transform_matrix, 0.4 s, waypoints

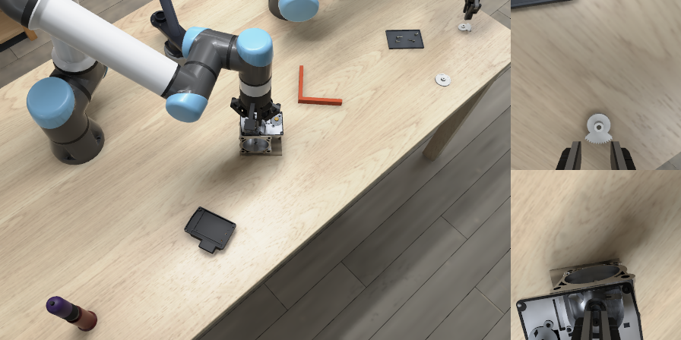R 410 -41 144, 0 0 -100, -77 -64 0, 6. L 512 768 86, 13 10 -99, -68 73 -2, 26. Camera 916 -481 1163, -34 30 -89, 66 75 0
right matrix: 0.639 -0.769 0.004 0.410 -0.769 -0.639 -0.002 -0.041 0.004 -0.001 -1.000 0.144; gripper: 0.006
left matrix: -0.717 -0.685 0.131 0.512 -0.678 0.729 0.098 0.768 -0.162 -0.018 -0.987 0.086; gripper: 0.026

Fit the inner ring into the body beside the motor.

right matrix: 0.639 -0.769 0.000 0.410 -0.769 -0.639 0.001 -0.042 0.000 -0.001 -1.000 0.136; gripper: 0.000
